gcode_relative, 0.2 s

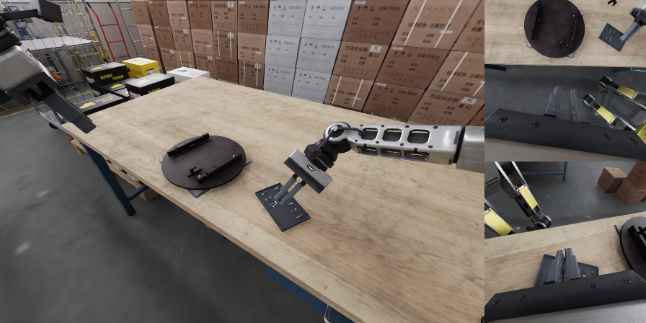R 409 -188 76, -21 72 -66, 79 53 32, 6. L 477 185 307, 18 -29 -94, -85 -52 0, 16. Base. Head -13 40. Camera 123 -19 468, 75 -17 -64, -22 -97 0

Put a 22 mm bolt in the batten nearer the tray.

T1 G91 G1 X11.4 Y12.4 Z8.6 A-1.5 B-7.3 C3.2 S2.0
